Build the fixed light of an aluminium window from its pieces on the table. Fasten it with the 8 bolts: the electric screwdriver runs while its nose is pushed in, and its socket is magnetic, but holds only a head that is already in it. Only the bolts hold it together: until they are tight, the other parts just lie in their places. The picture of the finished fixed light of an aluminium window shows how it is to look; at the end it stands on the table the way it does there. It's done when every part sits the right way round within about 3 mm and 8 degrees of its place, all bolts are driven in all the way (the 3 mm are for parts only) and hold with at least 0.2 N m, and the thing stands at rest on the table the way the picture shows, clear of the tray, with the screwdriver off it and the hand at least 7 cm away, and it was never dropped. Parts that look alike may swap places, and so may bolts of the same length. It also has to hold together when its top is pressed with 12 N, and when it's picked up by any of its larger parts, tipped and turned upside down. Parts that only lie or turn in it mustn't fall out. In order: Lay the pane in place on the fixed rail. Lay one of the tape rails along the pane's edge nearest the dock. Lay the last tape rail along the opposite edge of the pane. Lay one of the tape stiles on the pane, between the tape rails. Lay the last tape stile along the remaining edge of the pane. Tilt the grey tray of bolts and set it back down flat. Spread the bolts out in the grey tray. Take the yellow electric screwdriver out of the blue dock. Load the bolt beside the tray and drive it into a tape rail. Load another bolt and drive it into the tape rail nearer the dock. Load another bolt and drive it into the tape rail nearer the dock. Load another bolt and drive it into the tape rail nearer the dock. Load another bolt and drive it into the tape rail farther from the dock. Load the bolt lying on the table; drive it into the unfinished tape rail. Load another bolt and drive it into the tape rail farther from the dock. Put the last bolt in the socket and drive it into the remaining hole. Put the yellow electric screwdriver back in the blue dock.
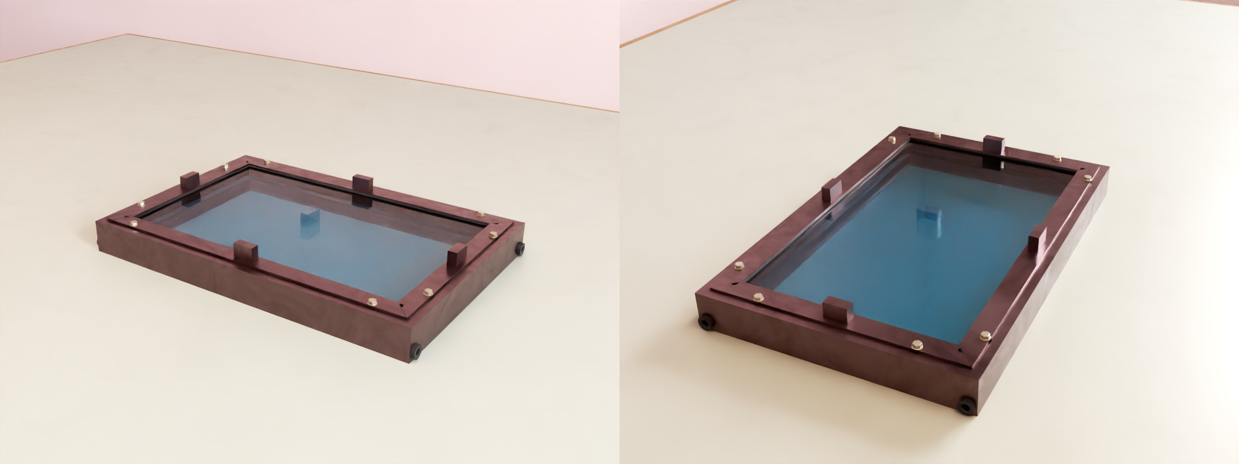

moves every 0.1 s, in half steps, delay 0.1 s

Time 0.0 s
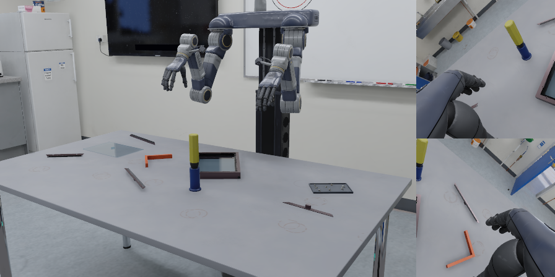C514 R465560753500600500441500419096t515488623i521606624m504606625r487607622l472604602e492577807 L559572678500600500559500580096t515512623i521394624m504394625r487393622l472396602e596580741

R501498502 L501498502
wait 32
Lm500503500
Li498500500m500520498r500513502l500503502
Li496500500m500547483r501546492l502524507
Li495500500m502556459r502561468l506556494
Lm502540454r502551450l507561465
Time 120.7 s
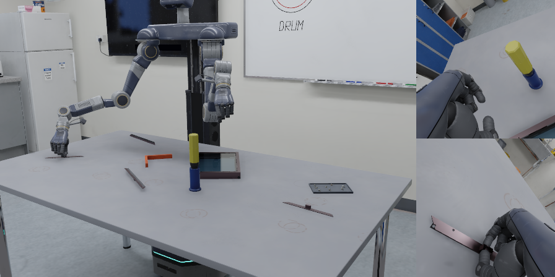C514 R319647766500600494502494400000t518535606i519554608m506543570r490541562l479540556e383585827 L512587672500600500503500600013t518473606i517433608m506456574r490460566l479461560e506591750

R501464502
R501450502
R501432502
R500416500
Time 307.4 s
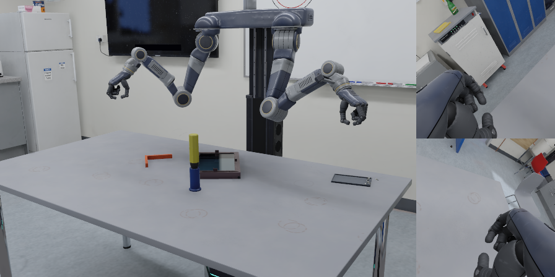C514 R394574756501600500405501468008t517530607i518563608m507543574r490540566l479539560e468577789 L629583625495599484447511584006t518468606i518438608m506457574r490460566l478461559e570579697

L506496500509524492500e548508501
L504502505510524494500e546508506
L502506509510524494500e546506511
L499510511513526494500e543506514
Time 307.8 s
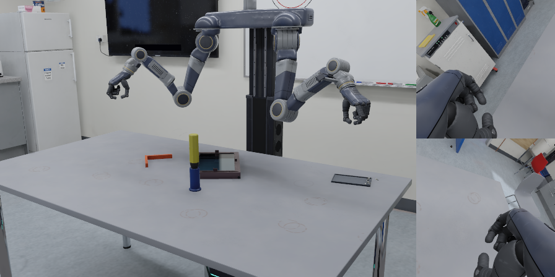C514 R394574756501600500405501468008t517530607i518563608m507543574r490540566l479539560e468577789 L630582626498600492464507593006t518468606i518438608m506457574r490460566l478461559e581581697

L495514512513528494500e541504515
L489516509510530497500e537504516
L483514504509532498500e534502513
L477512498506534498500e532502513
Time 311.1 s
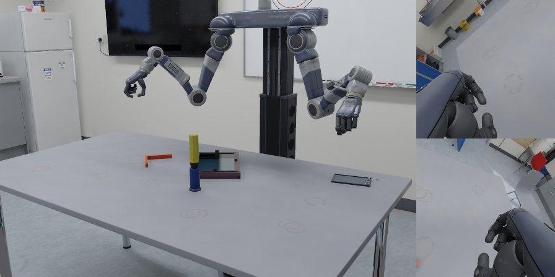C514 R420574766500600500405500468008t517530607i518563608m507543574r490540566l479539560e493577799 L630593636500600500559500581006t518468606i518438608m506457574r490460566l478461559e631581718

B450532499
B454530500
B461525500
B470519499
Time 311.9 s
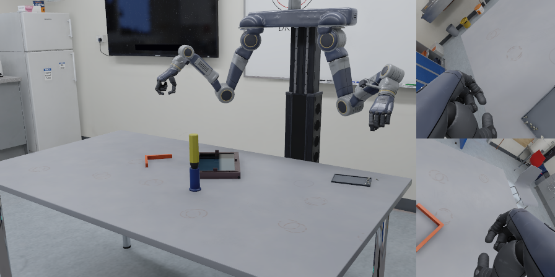C514 R448574777500600500405500469008t517530607i518563608m507543574r490540566l479539560e521577810 L658593647500600500560500580006t518468606i518438608m506457574r490460566l478461559e659581728

L497500500
hold
hold
hold
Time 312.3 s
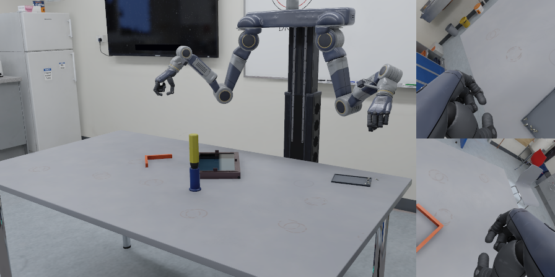C514 R447574777501600500405501469008t517530607i518563608m507543574r490540566l479539560e521577810 L657593646500600500560500580006t518468606i518438608m506457574r490460566l478461559e659581728

hold
hold
hold
hold
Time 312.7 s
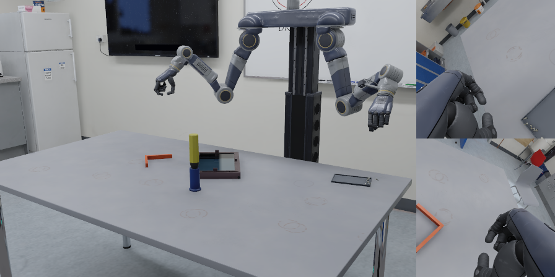C514 R447574777501600500405501469008t517530607i518563608m507543574r490540566l479539560e521577810 L658593646500600500560500580006t518468606i518438608m506457574r490460566l478461559e659581728

hold
R503502503 L503502503
R501514502e500514500 L501514502e500514500
R501530502e497532500 L501530502e502532499
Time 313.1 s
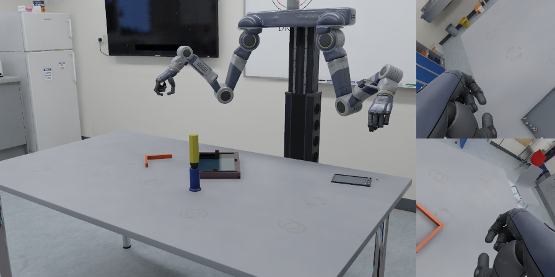C514 R448575777501600500405501469008t517530607i518563608m507543574r490540566l479539560e521577810 L658594646500600500560500580006t518468606i518438608m506457574r490460566l478461559e659581728

R501542502e497546500 L501542502e502546499
R501550502e497552500 L501550502e502554499
R501556502e497560500 L501558502e502560499
R500560503e494566500 L501562502e503568497
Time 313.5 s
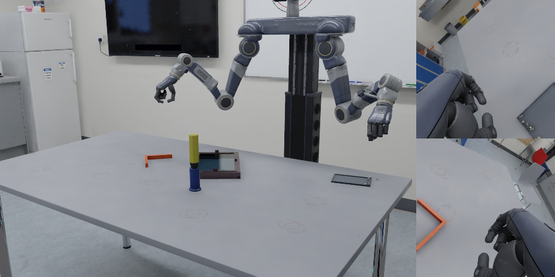C514 R448587777501600500405501469008t517530607i518563608m507543574r490540566l479539560e522589810 L658606646500600500560500580006t518468606i518438608m506457574r490460566l478461559e658592729

R501560502e492568499 L500558503e503572495
R501554502e487568500 L500552503e506572492
R501542502e482562500 L501542502e509566489
R503528503e480550498 L501528502e511554488
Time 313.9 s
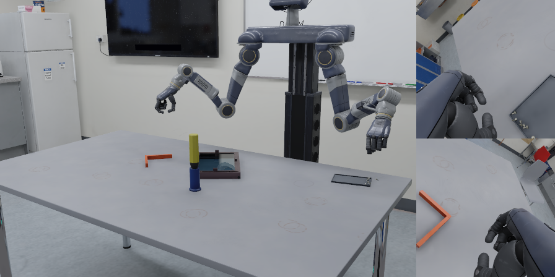C514 R447598777501600500405501469008t517530607i518563608m507543574r490540566l479539560e523597810 L658617646500600501560499580006t518468606i518438608m506457574r490460566l478461559e658600730

R503512503e483532499 L501512502e509536489
R501502502
hold
hold
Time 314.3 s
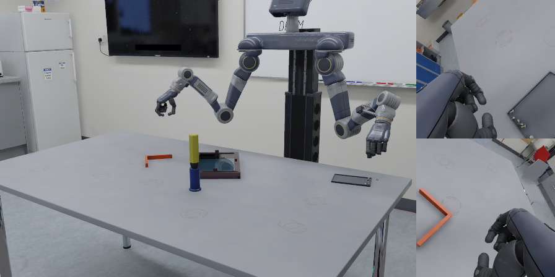C514 R447600777500600500405500469008t517530607i518563608m507543574r490540566l479539560e521603810 L658619646500600500560500580006t518468606i518438608m506457574r490460566l478461559e659607728

hold
hold
hold
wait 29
L501500502500496500500
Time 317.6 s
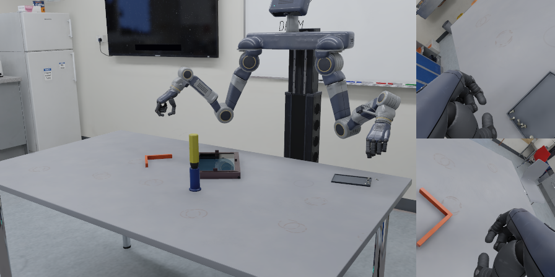C514 R447600777501600500405501469008t517530607i518563608m507543574r490540566l479539560e521603810 L658620646500600500560500580006t518468606i518438608m506457574r490460566l478461559e659607728

L501504504500486500500
L501510510497472500500
L502516514497458500500
L503520516497448500500
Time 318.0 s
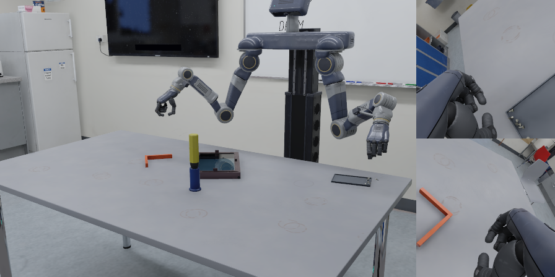C514 R448600777501600500405501469008t517530607i518563608m507543574r490540566l479539560e521603810 L658621647500600499547501588006t518468606i518438608m506457574r490460566l478461559e655608731

L503522516497442500500
L503524516499438498500
L503524516499436498500
L503524516496436498500
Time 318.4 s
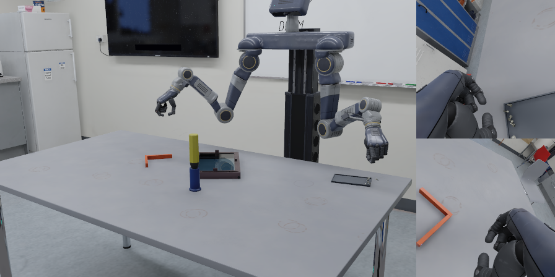C514 R447600777501600500405501469008t517530607i518563608m507543574r490540566l479539560e521603810 L658626651501600498504502600006t518468606i518438608m506457574r490460566l478461559e643611741

L503526516496438498500
L503526516499438498500
L503526516499436498500
L503526516497436500500
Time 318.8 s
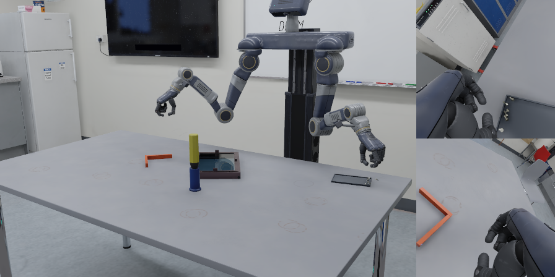C514 R447600777501600500405501469008t517530607i518563608m507543574r490540566l479539560e521603810 L659632654503600497458504590006t518468606i518438608m506457574r490460566l478461559e635611750

L503524516497436500500
L503524516497438500500
L503522516499442498500
L503520513499450498500
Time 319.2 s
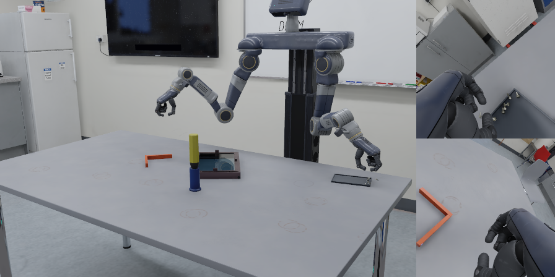C514 R447601777501600500405501469008t517530607i518563608m507543574r490540566l479539560e521603810 L659637657505600497421505561006t518468606i518438608m506457574r490460566l478461559e635610751

L504514507497464500500
L504508505498478501500
L501504504500490500500
hold
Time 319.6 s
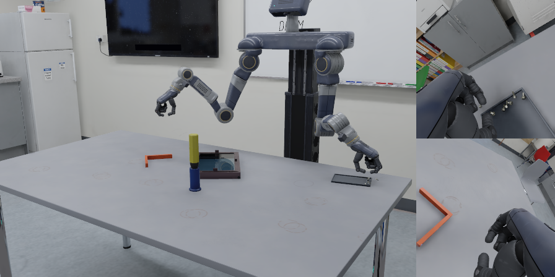C514 R447600777501600500405501469008t517530607i518563608m507543574r490540566l479539560e521603810 L659640659506600497409506541006t518468606i518438608m506457574r490460566l478461559e638611748

hold
hold
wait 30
L502500499
L500506494
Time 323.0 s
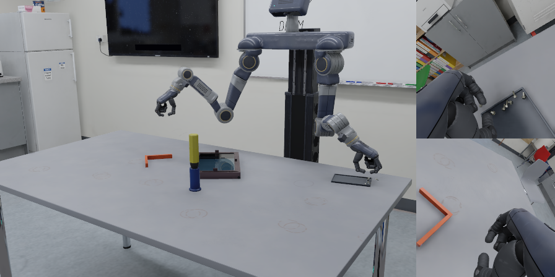C514 R447600777501600500405501469008t517530607i518563608m507543574r490540566l479539560e521603810 L659640659506600497409507541006t518468606i518438608m506457574r490460566l478461559e638611748

L497512487501500502500
L494518484
L496522485
L497520490
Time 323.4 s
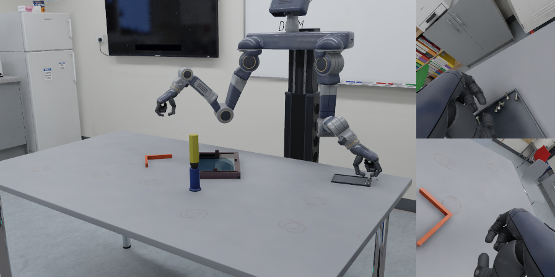C514 R447600777501600500405501469008t517530607i518563608m507543574r490540566l479539560e521603810 L658643656506600498409506541006t518468606i518438608m506457574r490460566l478461559e640611745

L497516497
hold
L501502502
L501500502
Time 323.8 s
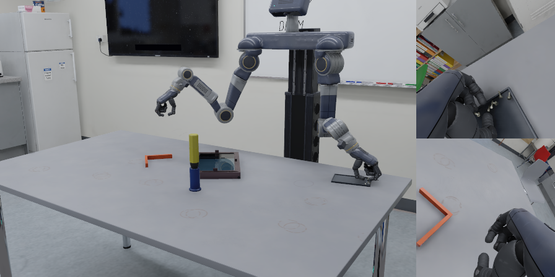C514 R447600777501600500405501469008t517530607i518563608m507543574r490540566l479539560e521603810 L658646655506600498409506541006t518468606i518438608m506457574r490460566l478461559e641611745

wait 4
L501504502
L501506502
L503506500
L503504500
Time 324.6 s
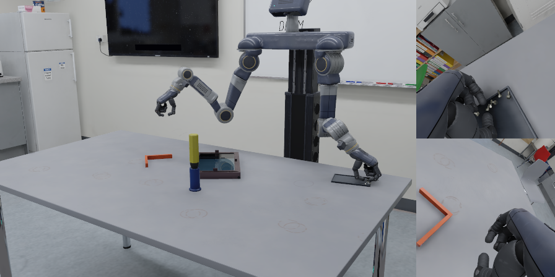C514 R447600777501600500405501469008t517530607i518563608m507543574r490540566l479539560e521603810 L658647655506600498409506541006t518468606i518438607m506457574r490460566l478461559e641611745

L501506502i499500501
hold
hold
Li499499502
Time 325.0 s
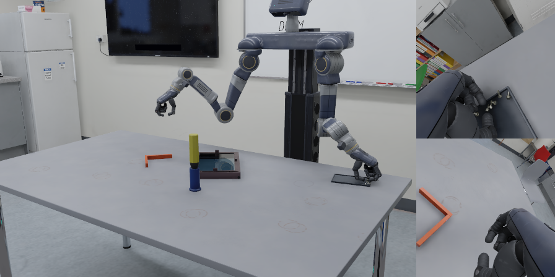C514 R447601777501600500405501469008t517530607i518563608m507543574r490540566l479539560e521603810 L658647655506600497409506541006t518468606i518438607m506457574r490460566l478461559e641611745

hold
hold
L501506502i499499502
hold
Lt500495500i500504501
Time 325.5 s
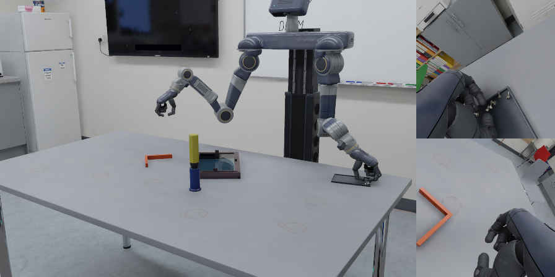C514 R447601777501600500405501469008t517530607i518563608m507543574r490540566l479539560e521603810 L658647655506600497409507541006t518468606i518439607m506457574r490460566l478461559e641611745

hold
Li500504501
Li500504501
Lt500499500i500504501
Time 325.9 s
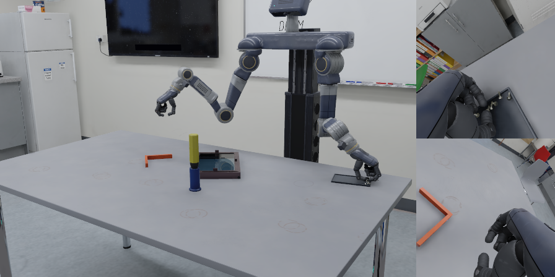C514 R447600777501600500405501469008t517530607i518563608m507543574r490540566l479539560e521603810 L658647655506600497409507540000t518463607i518441607m506457574r490460566l478461559e641611745

Lt500503500i501504501
Lt500504500i501504501
Li500504501
Lt500501500i500502500
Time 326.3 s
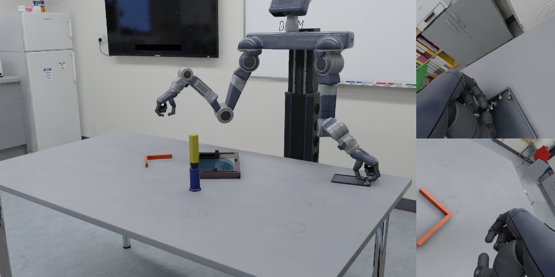C514 R447601777501600500405501469008t517530607i518563608m507543574r490540566l479539560e521603810 L658647655506600497409507540000t518466606i520446607m506457574r490460566l478461559e641611745

Lt500496499m500500499r500500499
Li500499500m500500497r500500497l501500498
hold
Li500500501m501500497r500500497l500500497
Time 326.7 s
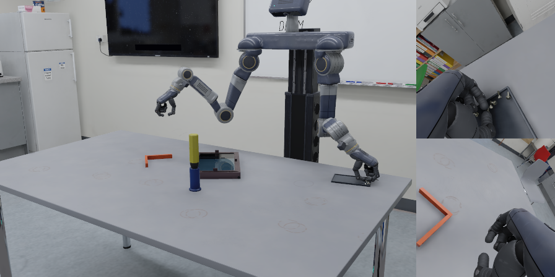C514 R447601777501600500405501469008t517530607i518563608m507543574r490540566l479539560e521603810 L658647655506600497409506541000t517464606i520448606m506457572r490460564l479461558e641611745

Lm500500497r500499497
hold
Ll500499499
hold
hold
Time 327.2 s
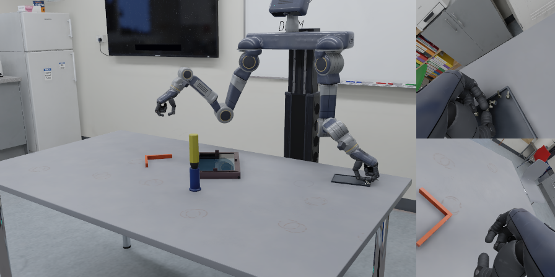C514 R447600777501600500405501469008t517530607i518563608m507543574r490540566l479539560e521603810 L658647655506600497409506541000t517464606i520448606m506457569r490459561l478460555e641611745

hold
hold
hold
hold
hold
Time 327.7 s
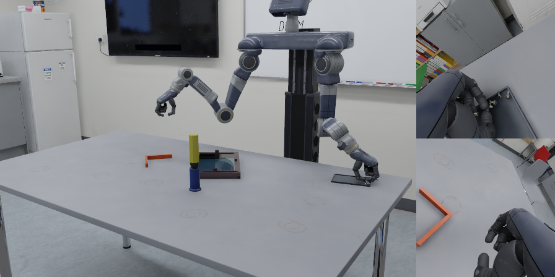C514 R447601777501600500405501469008t517530607i518563608m507543574r490540566l479539560e521603810 L658647655506600497409506541000t517464606i520448606m506457569r490459561l478460555e641611745

hold
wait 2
L497504503
L490504506
L484504509
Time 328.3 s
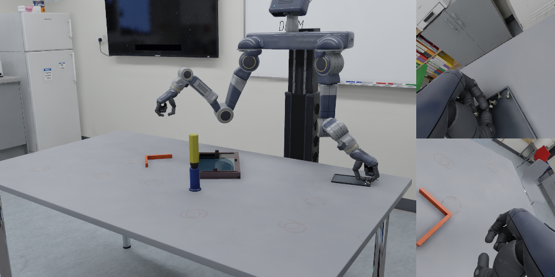C514 R447601777501600500405501469008t517530607i518563608m507543574r490540566l479539560e521603810 L657647655506600497409506541000t517464606i520448606m506457569r490459561l478460555e641611745

L478504511
L475504514
L473504515
L470504517
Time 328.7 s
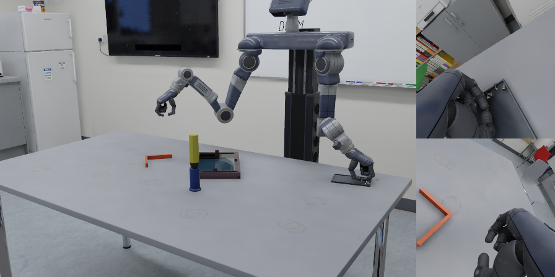C514 R447600777501600500405501469008t517530607i518563608m507543574r490540566l479539560e521603810 L653647657506600497409506540000t517464606i520448606m506457569r490459561l478460555e640611746

L467504520
L467504523
L468504524
L468504524
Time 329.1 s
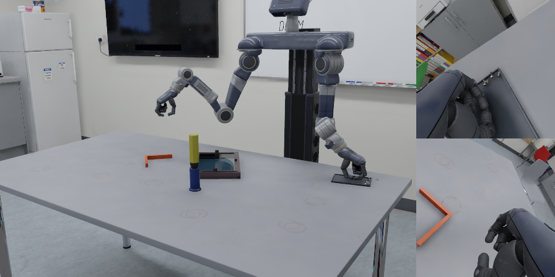C514 R447601777501600500405501469008t517530607i518563608m507543574r490540566l479539560e521603810 L646647661506600497409506540000t517464606i520448606m506457569r490459561l478460555e639611749

L468504522
L468504522
L468504522
L470504520i499501501
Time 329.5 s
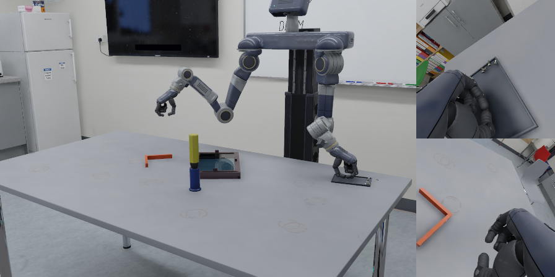C514 R447601777501600500405501469008t517530607i518563608m507543574r490540566l479539560e521603810 L639647666506600497409506540000t517463606i520448606m506457569r490459561l478460555e638610752

L473504518
L482504513i500501500
L492504506
Lt500498500
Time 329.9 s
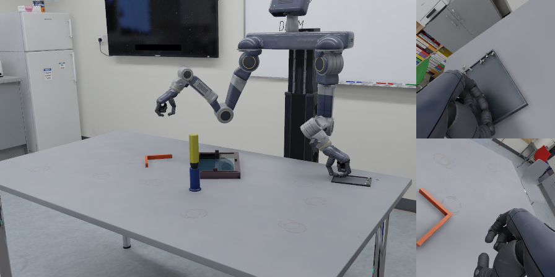C514 R447601777501600500405501469008t517530607i518563608m507543574r490540566l479539560e521603810 L634647669506600497409506540000t517463606i519448606m506457569r490459561l478460555e638610752

hold
hold
Lt500499500
hold
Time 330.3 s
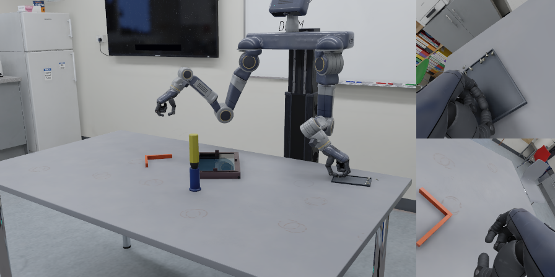C514 R447601777501600500405501469008t517530607i518563608m507543574r490540566l479539560e521603810 L634647669505600497409506540000t517463606i519448606m506457569r490459561l478460555e638610752

hold
hold
hold
hold
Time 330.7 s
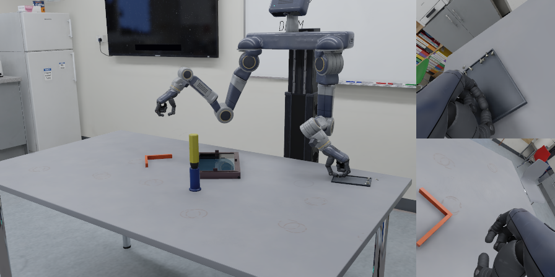C514 R447601777501600500405501469008t517530607i518563608m507543574r490540566l479539560e521603810 L634647669505600497409506540000t517463606i519448606m506457569r490459561l478460555e638610752

hold
hold
hold
hold
hold
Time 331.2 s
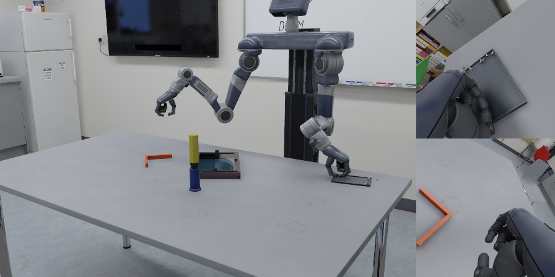C514 R447601777501600500405501469008t517530607i518563608m507543574r490540566l479539560e521603810 L634647669505600497409506540000t517463606i519448606m506457569r490459561l478460555e638610752

Li500502500
hold
hold
hold
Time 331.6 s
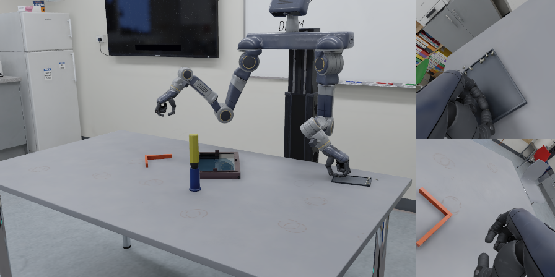C514 R447601777501600500405501469008t517530607i518563608m507543574r490540566l479539560e521603810 L634647669505600497409506540000t517463606i519448606m506457569r490459561l478460555e638610752

hold
hold
hold
hold
hold
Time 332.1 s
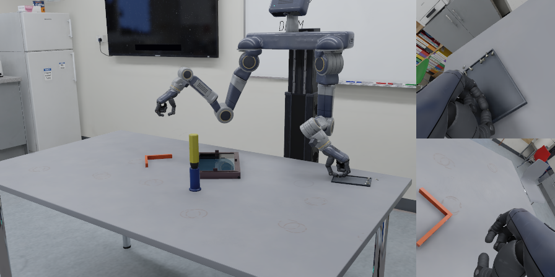C514 R447601777501600500405501469008t517530607i518563608m507543574r490540566l479539560e521603810 L634647669505600497409506540000t517463606i519448606m506457569r490459561l478460555e638610752

hold
hold
hold
hold
